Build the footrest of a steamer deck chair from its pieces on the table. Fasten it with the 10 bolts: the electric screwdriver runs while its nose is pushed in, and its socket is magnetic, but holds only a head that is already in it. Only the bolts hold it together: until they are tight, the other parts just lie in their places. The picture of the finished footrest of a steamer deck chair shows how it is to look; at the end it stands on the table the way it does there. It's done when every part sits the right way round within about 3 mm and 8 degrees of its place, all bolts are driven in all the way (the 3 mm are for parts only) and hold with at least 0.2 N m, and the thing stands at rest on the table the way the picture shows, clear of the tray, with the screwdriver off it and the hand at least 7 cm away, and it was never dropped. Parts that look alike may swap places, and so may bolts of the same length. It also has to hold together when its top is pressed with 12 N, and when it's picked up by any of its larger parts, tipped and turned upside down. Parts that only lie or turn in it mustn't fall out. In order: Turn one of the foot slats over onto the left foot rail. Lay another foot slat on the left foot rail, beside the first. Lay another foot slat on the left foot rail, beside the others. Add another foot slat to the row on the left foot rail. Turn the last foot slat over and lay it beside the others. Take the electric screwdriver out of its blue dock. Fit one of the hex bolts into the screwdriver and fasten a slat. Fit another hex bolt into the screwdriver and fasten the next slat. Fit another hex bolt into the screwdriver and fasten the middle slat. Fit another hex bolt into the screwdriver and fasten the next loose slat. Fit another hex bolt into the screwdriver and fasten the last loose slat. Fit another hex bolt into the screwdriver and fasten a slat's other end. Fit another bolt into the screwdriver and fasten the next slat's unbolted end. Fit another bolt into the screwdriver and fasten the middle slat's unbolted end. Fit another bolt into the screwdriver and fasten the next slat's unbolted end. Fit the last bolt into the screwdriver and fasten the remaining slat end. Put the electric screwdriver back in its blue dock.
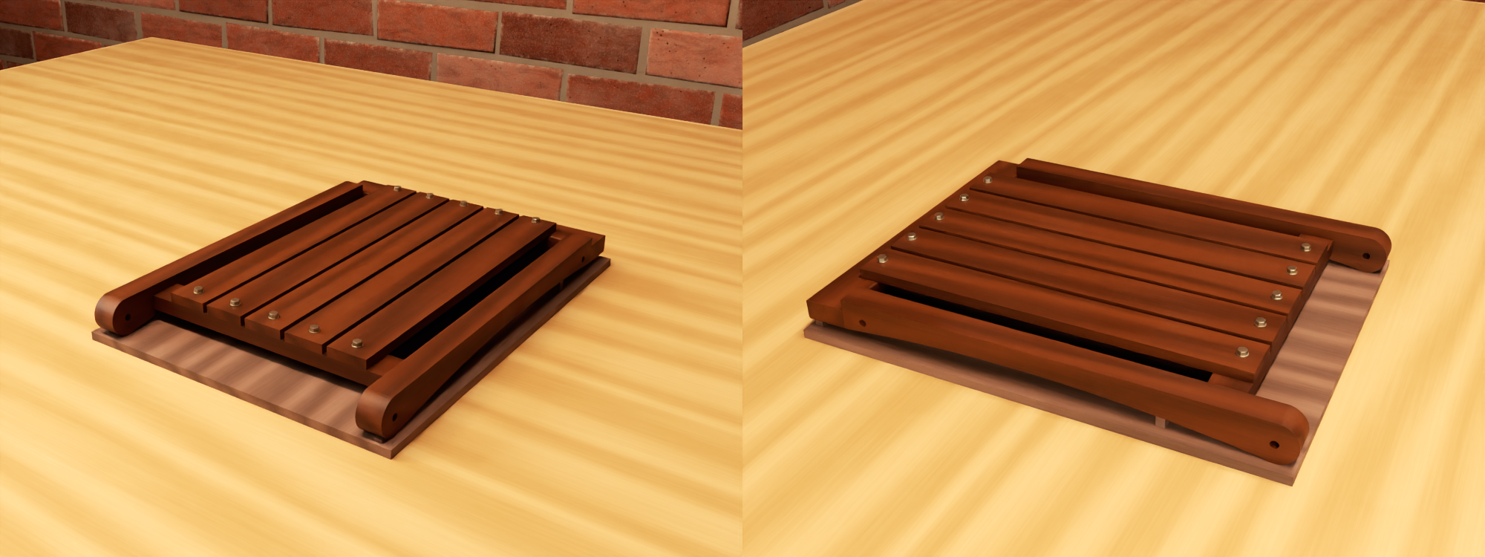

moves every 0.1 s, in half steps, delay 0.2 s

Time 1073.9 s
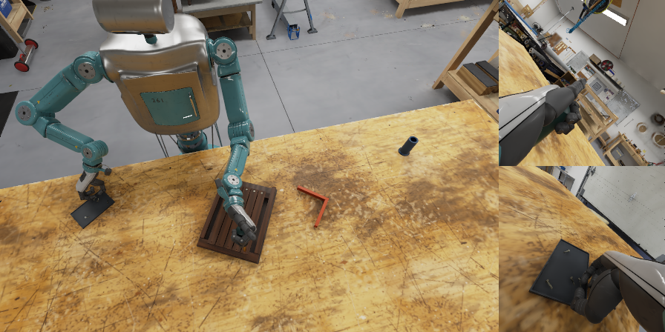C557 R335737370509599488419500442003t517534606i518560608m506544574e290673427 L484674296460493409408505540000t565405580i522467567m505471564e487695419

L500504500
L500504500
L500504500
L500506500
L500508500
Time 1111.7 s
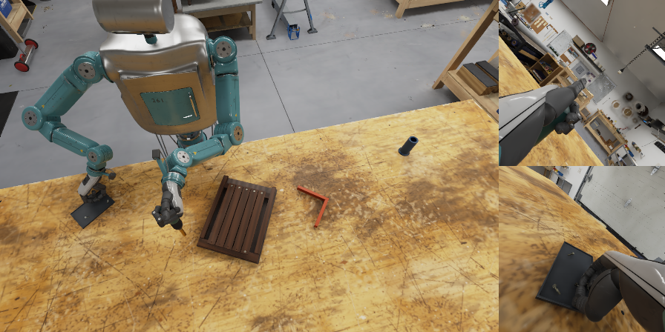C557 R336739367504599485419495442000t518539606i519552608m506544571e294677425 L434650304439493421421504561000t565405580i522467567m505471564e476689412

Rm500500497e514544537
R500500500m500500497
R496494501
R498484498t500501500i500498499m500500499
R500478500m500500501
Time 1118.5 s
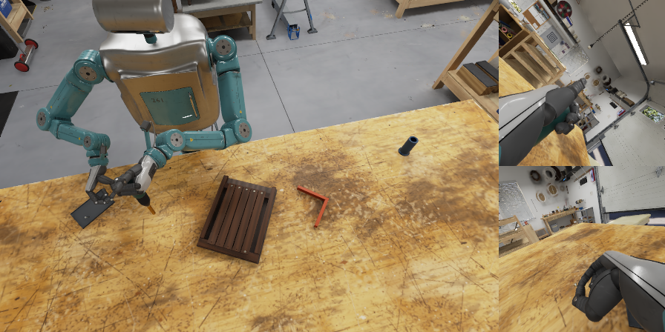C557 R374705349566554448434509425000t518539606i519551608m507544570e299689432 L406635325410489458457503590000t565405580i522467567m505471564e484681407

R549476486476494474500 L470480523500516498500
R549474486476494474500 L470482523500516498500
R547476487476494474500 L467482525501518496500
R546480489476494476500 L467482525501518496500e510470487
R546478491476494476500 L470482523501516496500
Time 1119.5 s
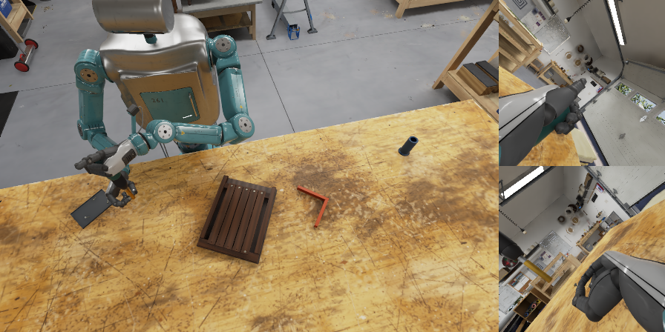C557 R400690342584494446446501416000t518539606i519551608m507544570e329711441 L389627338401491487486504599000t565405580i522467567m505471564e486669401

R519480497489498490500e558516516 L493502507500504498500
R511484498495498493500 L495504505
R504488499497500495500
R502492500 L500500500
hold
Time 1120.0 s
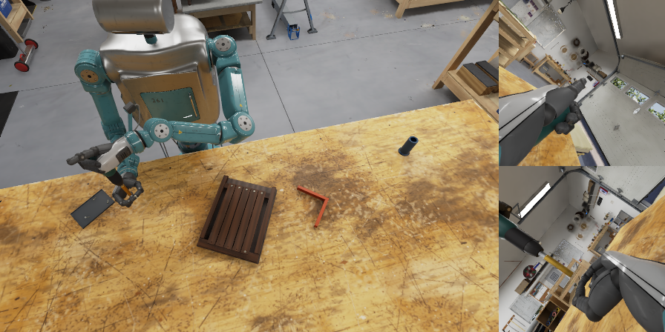C557 R405684341584480449448498415000t518539606i519551608m507544570e343716445 L387627341401492492491503600000t565405580i522467567m505471564e486669401

R500498500 L500500500
hold
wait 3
L500498500498500498500
hold
hold
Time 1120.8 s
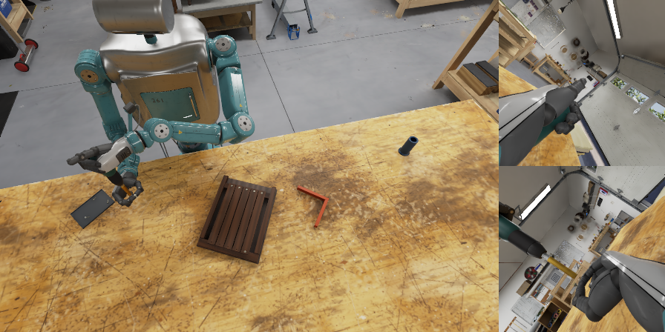C557 R405684341583479449447498415000t518539606i519551608m507544570e343716445 L387627341401492492491504600000t565405580i522467567m505471564e486669401

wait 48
R498500500500502500500t500502499i501497498
R492498499500506500500t500505498i501495497m500500498
R488496498500512500500i501494497m500500497
R488494498500514500500m500500497
R490496498500510500500i501494496m500500497
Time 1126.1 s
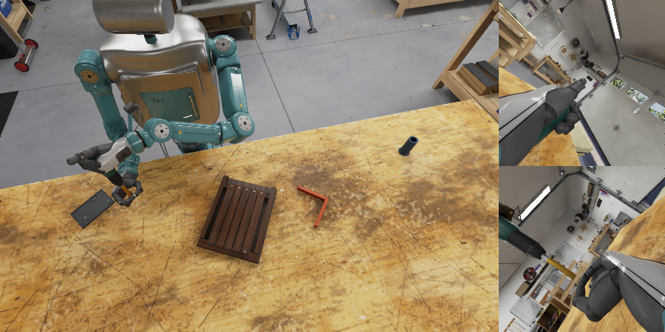C557 R404683341582479446445497417000t518539606i519551608m507544569e345716446 L387627341401492492491504600000t565405580i522467567m505471564e486668401

R494498499m500500497
hold
Rm500501498
hold
Rm500501499
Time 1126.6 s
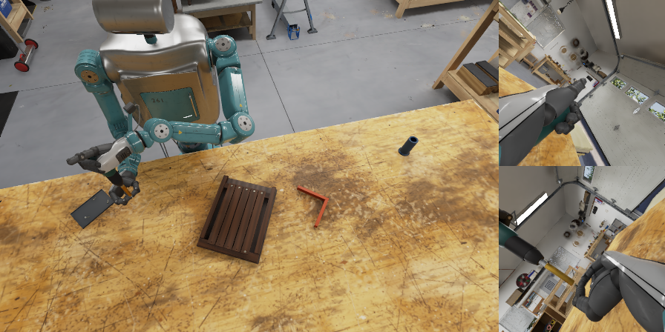C557 R402683340579479442440498420000t517539606i519551608m507545563e348716448 L387627341401492492491504600000t565405580i522467567m505471564e486668401

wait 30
Rt501505497
hold
hold
hold
hold
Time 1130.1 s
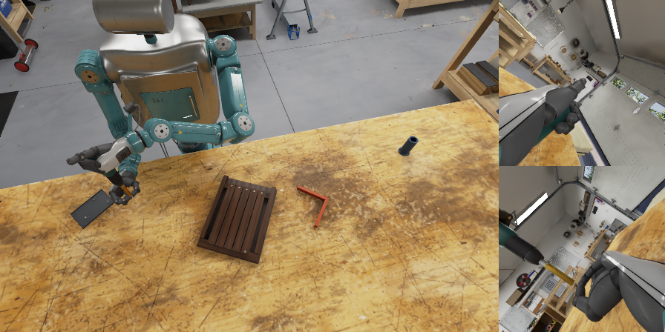C557 R402683340579479442440498420000t518539606i519551608m507545563e348716448 L387627341401492492491504600000t565405580i522467567m505471564e486668401

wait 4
R500500500500502500500
hold
R500500500500502500500
R500498502
hold
R500496500
hold
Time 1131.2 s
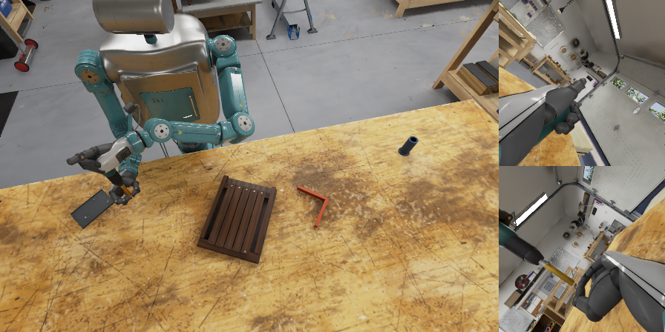C557 R402683340578479441439498421000t518539606i519551608m507545563e349717448 L387627341401492492491504600000t565405580i522467567m505471564e486668401

R500496500
hold
R500496500
R500496500
hold
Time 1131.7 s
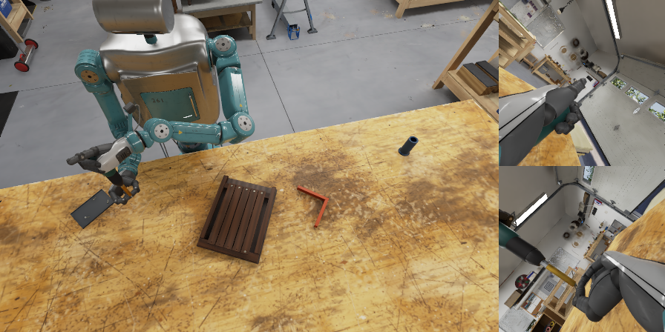C557 R402682340578479441439498421000t518539606i519551608m507545563e348716448 L387627341401492492491504600000t565405580i522467567m505471564e486668401

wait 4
Rt500504498i501496497
R500498500
Rt500503499
Ri500497498m500500501
R500502500t500502499
R500510500m500499502
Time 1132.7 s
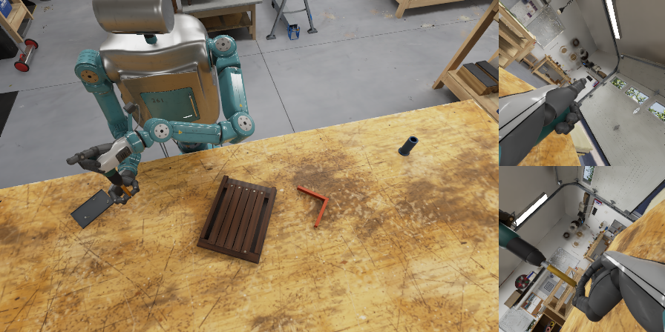C557 R402681340578479441439498421000t518539606i519551608m507545563e348716447 L387627341401492492491504600000t565405580i522467567m505471564e486668401

R500512500
Rm500500502
hold
hold
hold
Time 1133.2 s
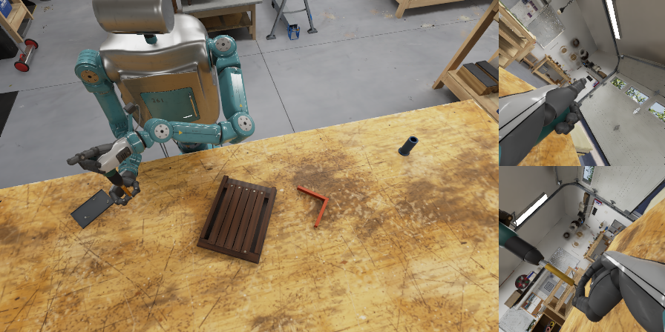C557 R402683340578479441439498421000t518538606i519551608m507545566e349717448 L387627341401492492491504600000t565405580i522467567m505471564e486669401

R500502502t500502499i500498498
Rt500501500i500499500
Rt500499500i500501500
Rt500498500
Rt500497500i500503500
Rt500494500i499508500m500500502
Rt500497500m500498504
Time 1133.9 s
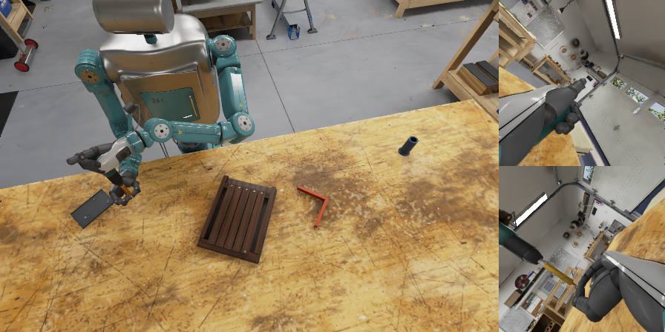C557 R402683340578479441439498421000t518537606i519552608m507545566e349717449 L387627341401492492491504600000t565405580i522467567m505471564e486668401

Rt500499500m500499504
Rm500499504
hold
Rm499500502
Rm499500502
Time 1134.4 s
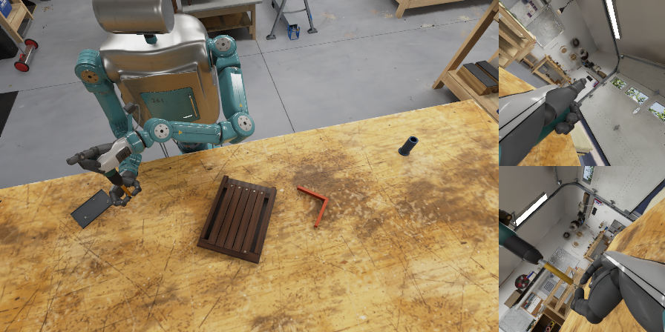C557 R402683340578479441439498421002t518534606i518559608m507543571e349717449 L387627341401492492491504600000t565405580i522467567m505471564e486668401

hold
Rm500501502
hold
hold
hold
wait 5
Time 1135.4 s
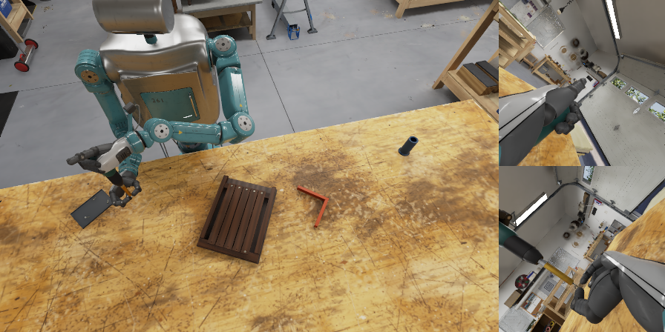C557 R402683340578479441439498421003t518534606i518560608m506544574e349717449 L387627341401492492491504600000t565405580i522467567m505471564e486668401

hold
hold
hold
hold
hold
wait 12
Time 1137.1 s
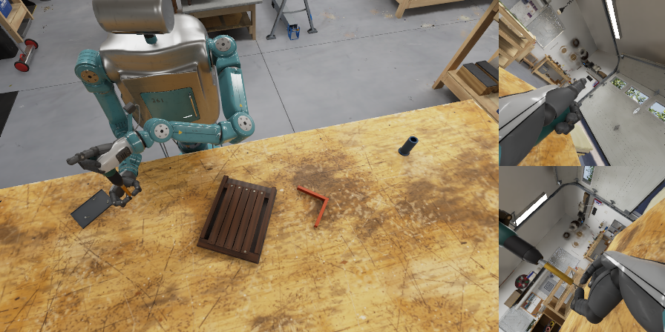C557 R402683340578479441439498421003t518534606i518560608m506544574e349717449 L387627341401492492491504600000t565405580i522467567m505471564e486668401

hold
hold
hold
hold
hold
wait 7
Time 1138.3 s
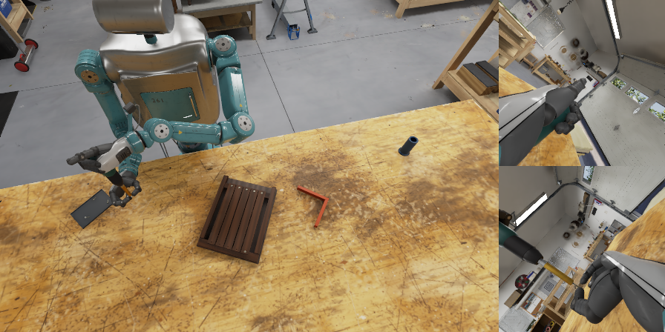C557 R402683340578479441439498421003t518534606i518560608m506544574e349717449 L387627341401492492491504600000t565405580i522467567m505471564e486668401

hold
hold
hold
hold
hold
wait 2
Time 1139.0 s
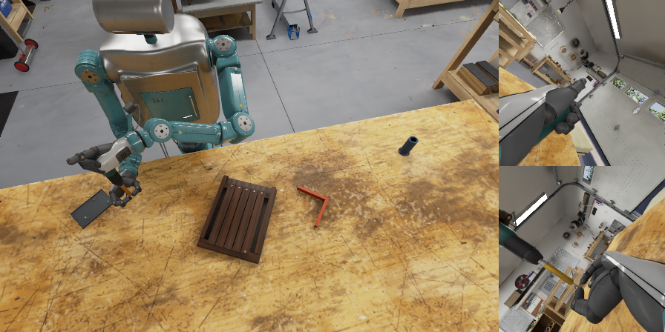C557 R402683340578479441439498421003t518534606i518560608m506544574e349717449 L387627341401492492491504600000t565405580i522467567m505471564e486668401

hold
hold
hold
hold
hold
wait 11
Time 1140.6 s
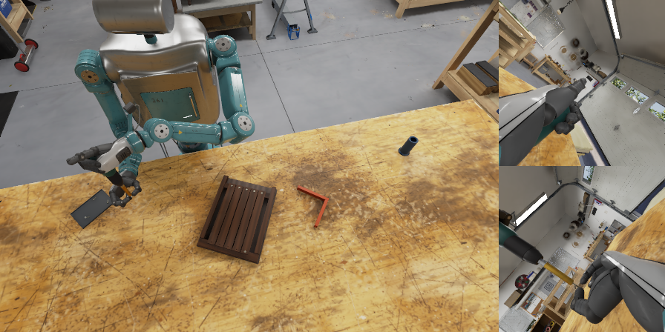C557 R402683340578479441439498421003t518534606i518560608m506544574e349717449 L387627341401492492491504600000t565405580i522467567m505471564e486668401

hold
hold
hold
hold
hold
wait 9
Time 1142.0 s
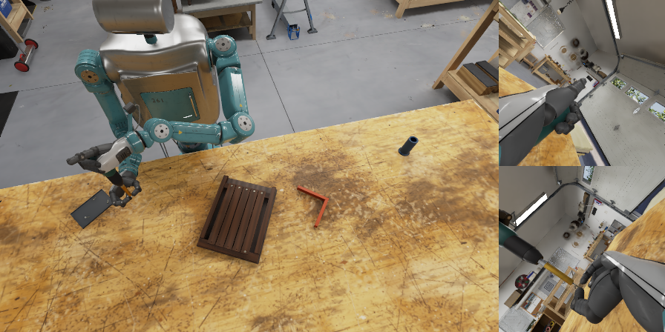C557 R402683340578479441439498421003t518534606i518560608m506544574e349717449 L387627341401492492491504600000t565405580i522467567m505471564e486668401

hold
hold
hold
hold
hold
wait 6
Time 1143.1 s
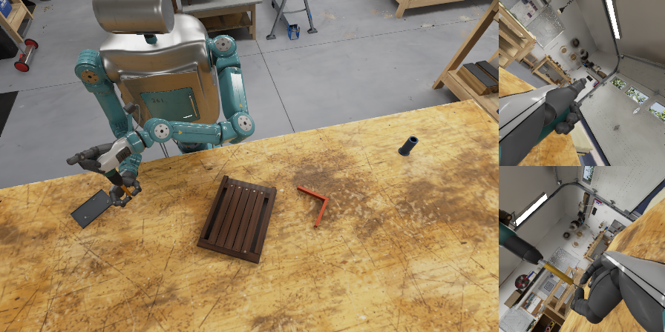C557 R402683340578479441439498421003t518534606i518560608m506544574e349717449 L387627341401492492491504600000t565405580i522467567m505471564e486668401

hold
hold
hold
hold
hold
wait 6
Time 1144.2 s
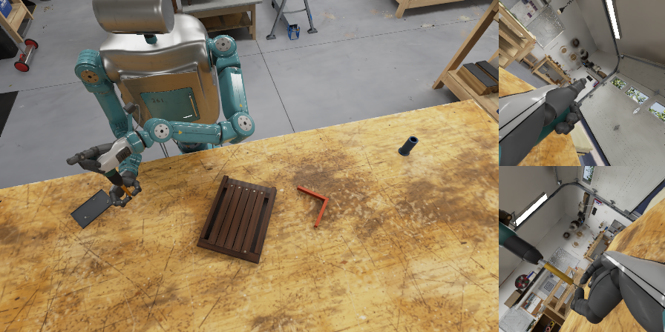C557 R402683340578479441439498421003t518534606i518560608m506544574e349717449 L387627341401492492491504600000t565405580i522467567m505471564e486668401

hold
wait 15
R498502502 L502496500
R493504505 L504492499
R479512507501504504500 L515490494502496498500
R465518504503510509500e477498515 L529492486503490496500
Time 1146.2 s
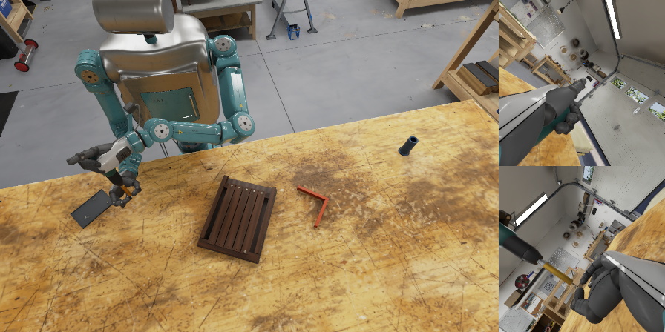C557 R402684341578479441439498421003t518534606i518560608m506544574e349717449 L387626341401492492491504600000t565405580i522467567m505471564e487668400

R450522496508518515500 L546502477503482494500
R440524484511524522500 L562512468505476495500
R431528476516530529500 L573522463505474495500e528518515
R426530472519536533500 L579526460505472495500
R425532475521536534500 L579530462505472495500e529518519
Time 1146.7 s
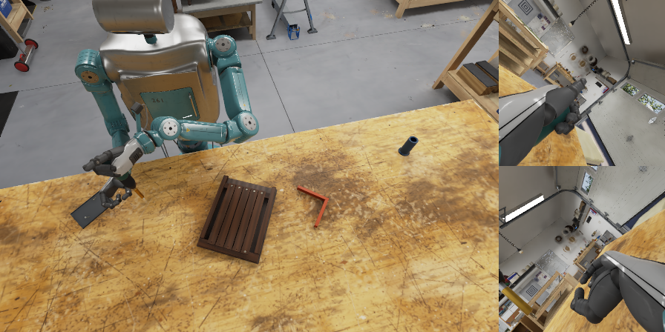C557 R387691338568497427427493432003t518534606i518560608m506544574e341716450 L400628333403496475475501597000t565405580i522467567m505471564e492670403

R424534483523536532500 L577530464503474494500
R422538491527536531500 L575532466501474494500
R423540499532536530500e492500489 L577538464503472496500e521524520
R426542508534532528500 L577538466503474496500
R431540515536530526500 L575536466501476496500
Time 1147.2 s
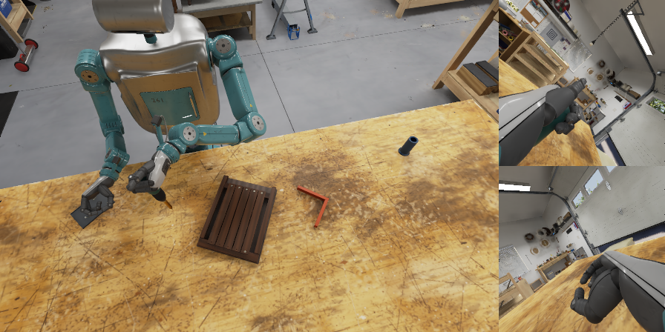C557 R366702334537532413412482456003t518534606i518560608m506544574e338715447 L422638322412499452452500588000t565405580i522467567m505471564e498676408

R433540523539530523500 L572536467499476496500
R436540532539530519500 L574540468498476498500e509522520
R441542541542528515500 L576542468498476498500
R445540550547526512500e507500495 L576544468498476498500
R452538557549522508500 L576546470498476500500
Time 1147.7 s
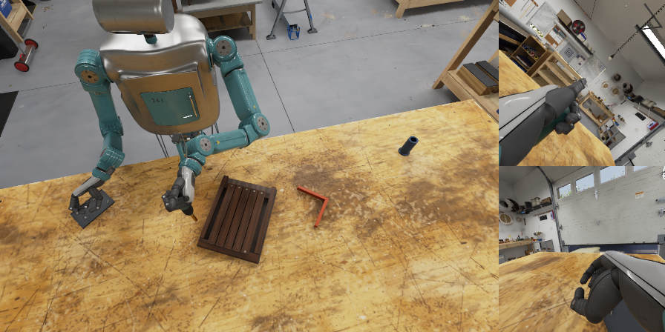C557 R347714342506566425407477472003t518534606i518560608m506544574e339715447 L442648312425500434434502575000t565405580i522467567m505471563e501683413

R458536560548520504500 L574546472496478499500e495526517
R465538565549518500500 L574548472496480499500
R472538570549516496500 L576550472496480501500
R478540569546514493500 L571550475495480503500e479524515
R484540562539512494500 L562550478496482501500
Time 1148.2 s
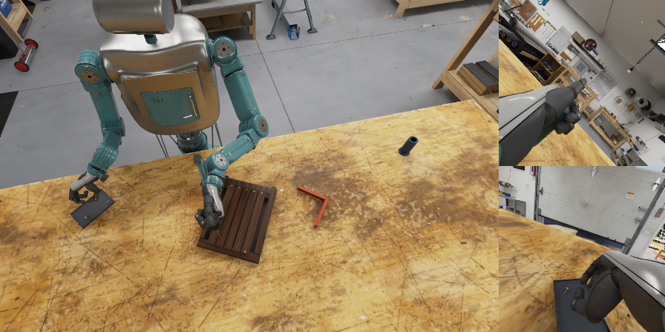C557 R336725360495592461403486480003t518534606i518560608m506544574e341715447 L463661304439497421421504561000t565405580i522467567m505471563e499690418

R488540547529508495500e499500508 L548546481496486501500
R491538529519506495500 L534542487498488502500
R496530513511502498500 L519530493
R499520506 L508516499
R500510502 L502508500
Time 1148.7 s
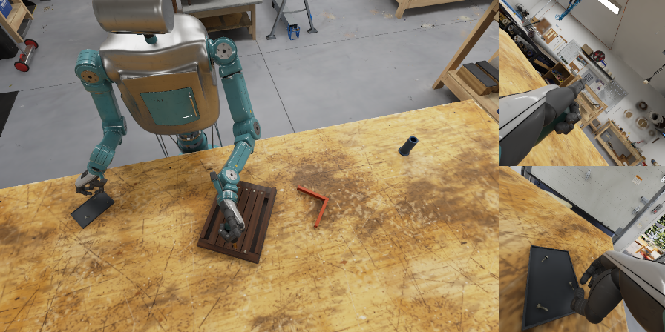C557 R333735371497599484401495484003t518534606i518560608m506544574e341716449 L475672299448493415414504552000t565405580i522467567m505471563e492695421

hold
hold
L500498500
hold
hold
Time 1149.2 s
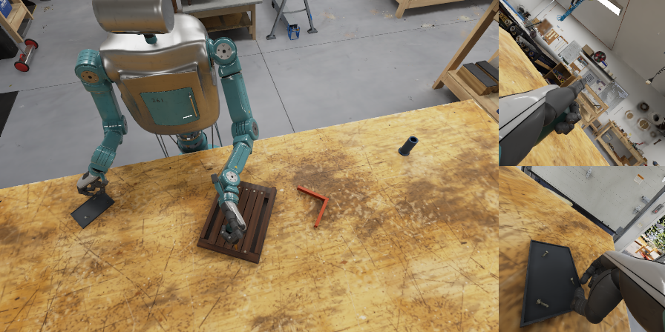C557 R333737372497599484401495484003t518534606i518560608m506544574e341716450 L475674299449493414414504551000t565405580i522467567m505471563e492696421

hold
hold
hold
hold
hold
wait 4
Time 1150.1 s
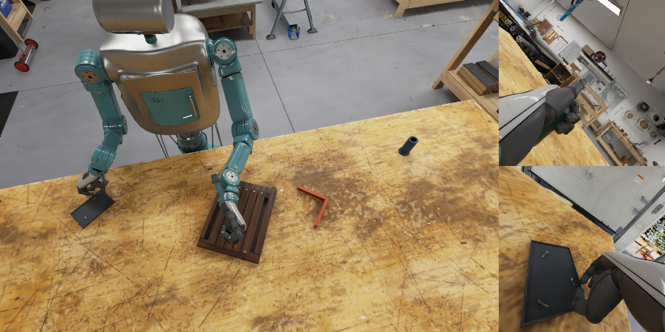C557 R333737372497599484401495484003t518534606i518560608m506544574e341716450 L476674299449493414414504551000t565405580i522467567m505471563e492696421

hold
hold
hold
hold
hold
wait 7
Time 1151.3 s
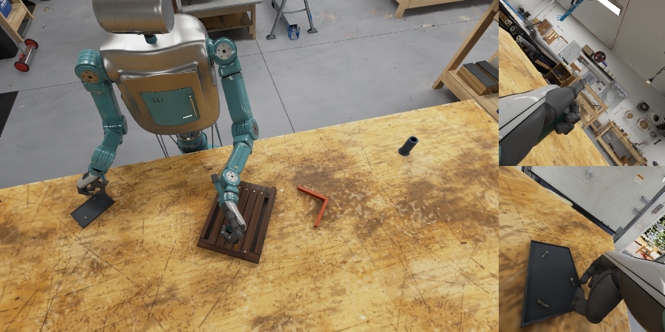C557 R333737372497599484401495484003t518534606i518560608m506544574e341716450 L475674299449493414414504551000t565405580i522467567m505471563e492696421

hold
hold
hold
hold
hold
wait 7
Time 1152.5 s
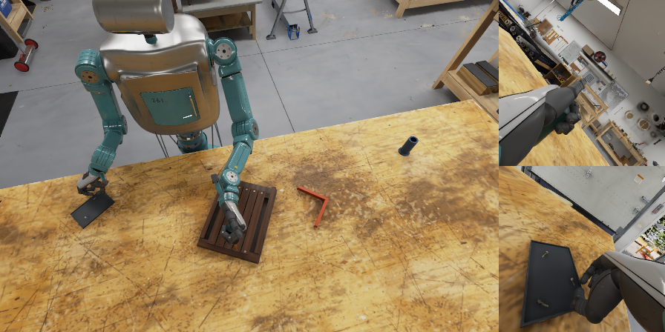C557 R333737372497599484401495484003t518534606i518560608m506544574e341716450 L475674299449493414414504551000t565405580i522467567m505471563e492696421

hold
hold
hold
hold
hold
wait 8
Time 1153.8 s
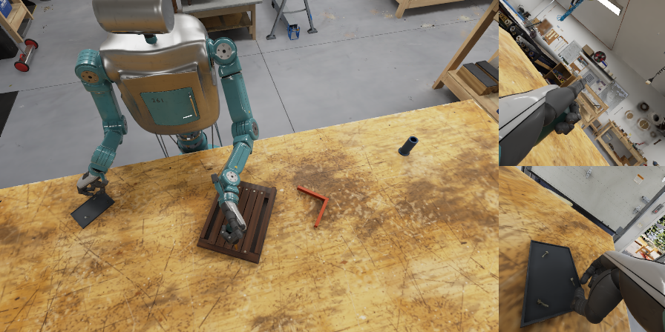C557 R333737372497599484401495484003t518534606i518560608m506544574e341716450 L475674299449493414414504551000t565405580i522467567m505471563e492696421

hold
hold
hold
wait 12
L497502504
L497504506
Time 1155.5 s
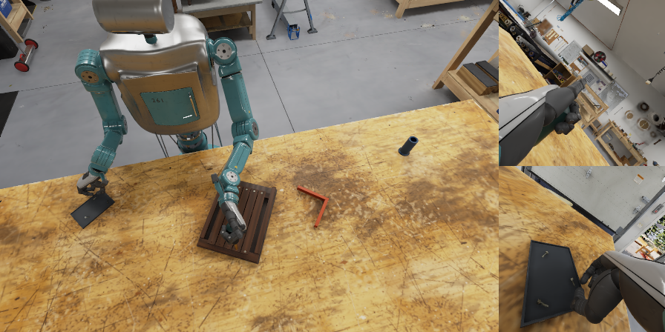C557 R333737372497599484401495484003t518534606i518560608m506544574e341716450 L475674299449493414414504551000t565405580i522467567m505471563e492696421

L497506504
L500506502
hold
L500504500
L500504500
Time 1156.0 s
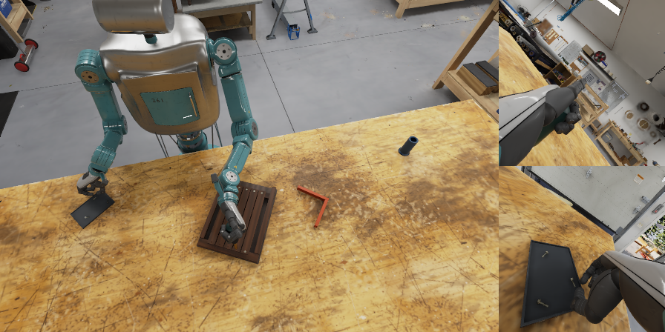C557 R333737372497599484401495484003t518534606i518560608m506544574e341716450 L475675300449493414414504551000t565405580i522467567m505471563e491697422

L500506500
L500504500e504498501
L500504500
L500502500
L500502500502500500500
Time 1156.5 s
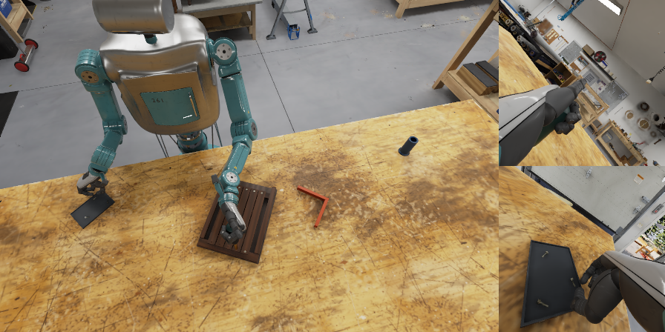C557 R333737371497599484401495484003t518534606i518560608m506544574e341716450 L475676300449493414414504551000t565405580i522467567m505471563e491697422

hold
hold
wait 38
L500502500
L500508500
L500512500
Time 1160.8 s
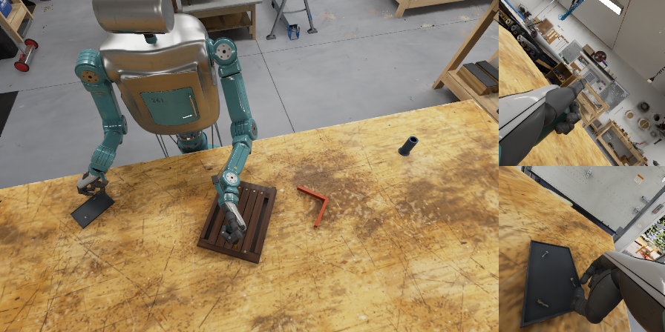C557 R333737372497599484401495484003t518534606i518560608m506544574e341716450 L475677300449493414414504551000t565405580i522467567m505471563e490697422

L498514500
L500518500
L500516500
hold
hold
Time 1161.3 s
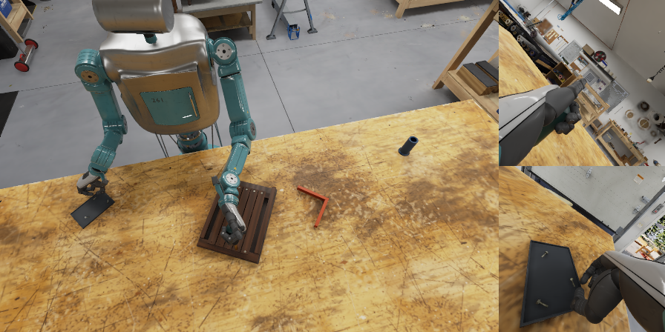C557 R333737372497599484401495484003t518534606i518560608m506544574e341715450 L475679300449494414414504551000t565405580i522467567m505471563e489698423

hold
hold
hold
R500500498
R499502494500502500500 L502512500
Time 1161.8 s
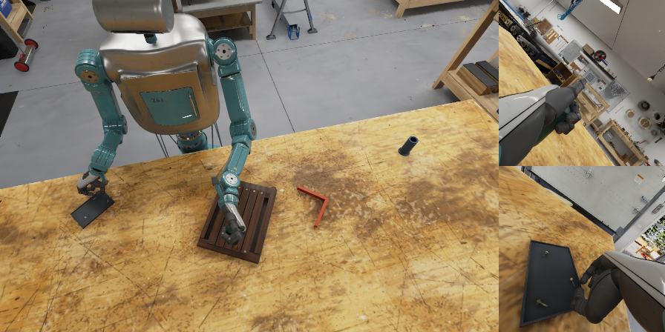C557 R333737372497599484401495484003t518534606i518560608m506544574e341716450 L475679300448494414414504551000t565405580i522467567m505471563e490698423

R498502489500506500500
R498502489500506500500 L500514500
R498502489500506500500
R496502487500506500500
R498504489
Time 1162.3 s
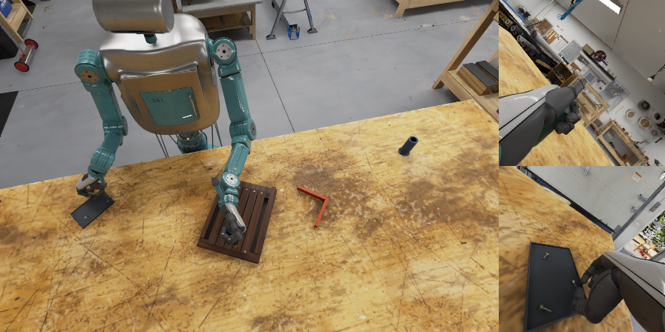C557 R333737370497599484401495488003t518534606i518560608m506544574e343716447 L475679300449494414414505551000t565405580i522467567m505471563e489698423

R499506494 L502512500
R500508498
R500508498 L502514500
R500508500
hold
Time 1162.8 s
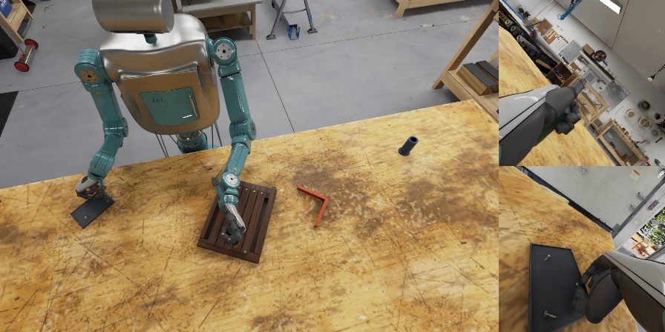C557 R332739368496599484401495490003t518534606i518560607m506544574e343716446 L475679300449494414414505551000t565405580i522467567m505471563e489698423

hold
hold
L502514502
Ri499501501
Ri499501502
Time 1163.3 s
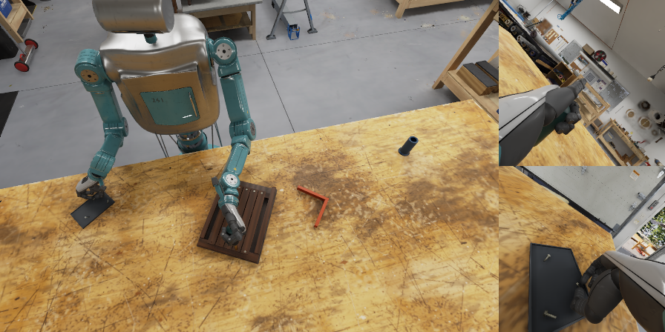C557 R332739368496599484401494490002t518534606i518559607m506544574e343716447 L475680300448494414414505551000t565405580i522467567m505471564e489698423

R502502500
hold
Rt500501500i500499501 L500514500
Rt500505500i501495500
hold
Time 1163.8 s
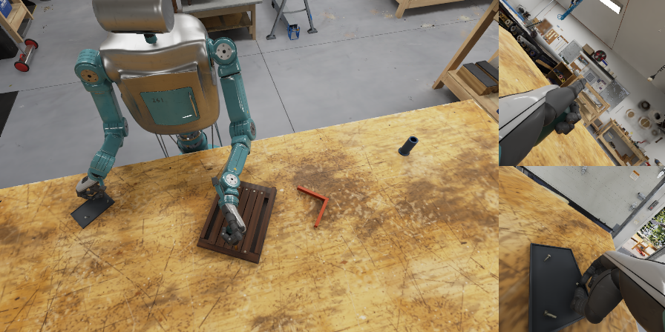C557 R332738368496599484401494490002t518534606i518560608m506544574e343716446 L475680300449494414414505551000t565405580i522467567m505471564e489698423

Ri500495500
Ri500495500 L502514500
Rt500501500
Rt500503500
R500502498t500500499i500499499
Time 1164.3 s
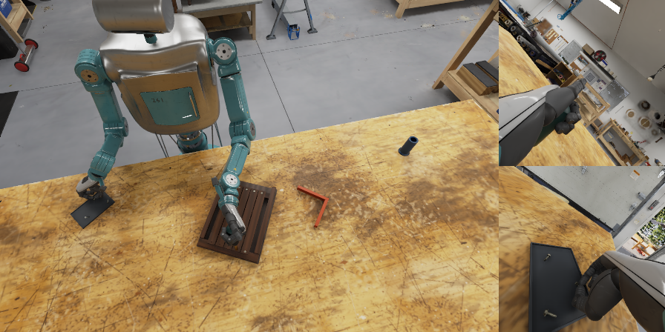C557 R332739368496599484401495490000t518539607i519553608m506544574e343716447 L475680300448495414414505551000t565405580i522467567m505471564e489698423

Rt501502498i501497498m500500497 L502514500
hold
R500502498m500500497
Rt500503499m500500497 L502514502
R500504500m500500497
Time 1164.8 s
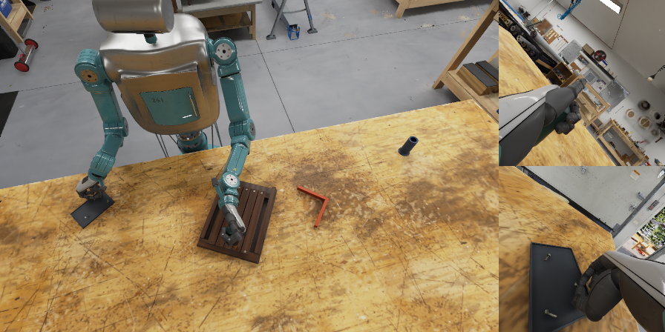C557 R332739368496599484401495490000t518539606i520552608m506544571e343716447 L475680300448495414414505551000t565405580i522467567m505471563e489698423

Rm500500497
R500502500t500502499m500500497 L504514501
L502514500
L502514500
hold
